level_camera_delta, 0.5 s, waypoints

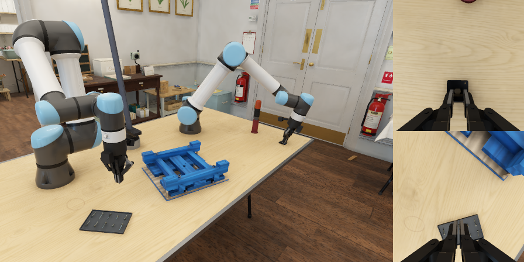R -260 494 748, 1 100 2, 93 0 -36, 3. L 568 593 1361, -20 97 17, 67 1 75, 17. Camera 624, 1 38 92, 100 -4 0

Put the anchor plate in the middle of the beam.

R474524372499465500503 L500501500500500500493
